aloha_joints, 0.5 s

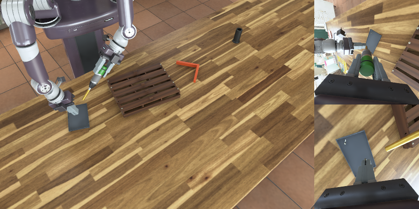R joints 23 41 49 81 57 25 -54, 387 -245 71, 6 35 -93, 41 84 35, 2. L joints -22 11 65 87 99 40 -76, 355 -82 211, 6 -71 -71, 10 71 -70, 33. Torso joints 796. Base. Camera 1205 -315 1022, -54 34 -77, 52 85 1
[-0.383, 0.190, 1.139, 1.524, 1.732, 0.700, -1.319, 0.35, 0.406, 0.722, 0.851, 1.416, 1.003, 0.429, -0.951, 0.02, 0.796, 0.000, 0.000, 0.000]

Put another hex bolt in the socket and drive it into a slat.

[-0.381, 0.189, 1.140, 1.525, 1.732, 0.704, -1.321, 0.00, 0.511, 0.826, 0.725, 1.521, 1.152, 0.641, -0.326, 0.00, 0.796, 0.000, 0.000, 0.000]
